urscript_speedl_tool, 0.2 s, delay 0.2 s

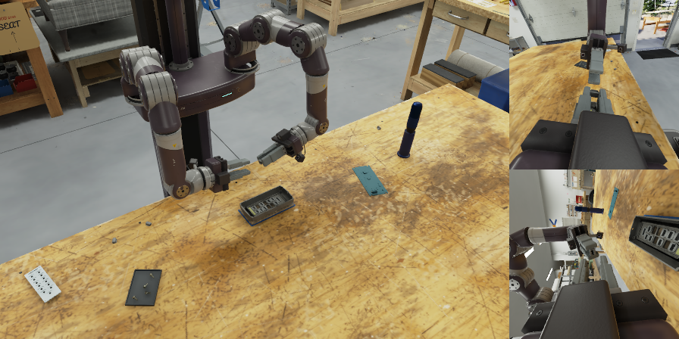R -34 838 1000, 83 15 53, 3 95 -30, 24. L 24 841 1037, -79 22 -57, -51 29 81, 16. Base. Camera 1767, 0 65 76, 100 0 0

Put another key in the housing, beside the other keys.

speedl(in_tool([0.004, -0.001, 0.051, 0.06, 0.01, 0.01]), a=5) # right
rq_move(190) # right
speedl(in_tool([0.022, 0.010, 0.041, 0.06, 0.37, -0.07]), a=5) # left
rq_move(255) # left
set_base([0.000, 0.000, 0.00])
